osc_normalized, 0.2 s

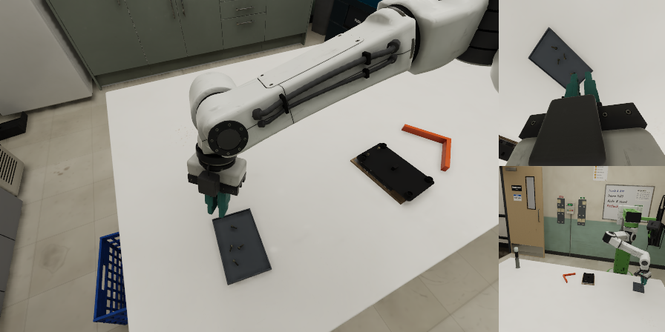R 731 132 89, -19 17 -97, 68 73 0, 13. Base. Head -25 52. Camera 510 163 501, 56 -26 -79, -42 -91 0

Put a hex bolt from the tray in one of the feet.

[-0.086, 0.007, -0.019, 0.039, 0.058, 0.376, 0.71, 0.000, 0.000, 0.000, 0.000, 0.000]
